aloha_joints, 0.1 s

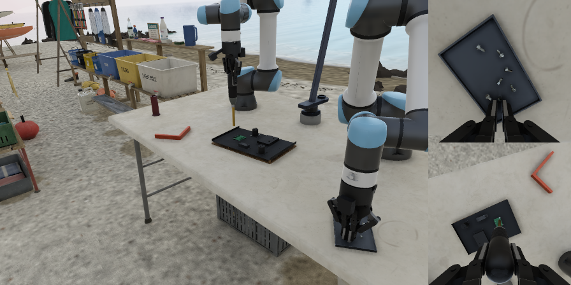R joints 27 0 98 98 90 42, 433 -81 290, 0 0 -100, -26 -97 0, 36. L joints -30 26 109 138 88 -26, 626 585 29, 5 0 -100, -6 100 0, 8. Camera 1263 898 590, -54 -73 -41, -79 61 -6
[-0.523, 0.458, 1.906, 2.408, 1.543, -0.458, 0.09, 0.470, 0.000, 1.717, 1.712, 1.573, 0.733, 0.42]

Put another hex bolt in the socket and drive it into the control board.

[-0.523, 0.461, 1.908, 2.412, 1.543, -0.458, 0.01, 0.471, 0.000, 1.714, 1.709, 1.573, 0.733, 0.24]
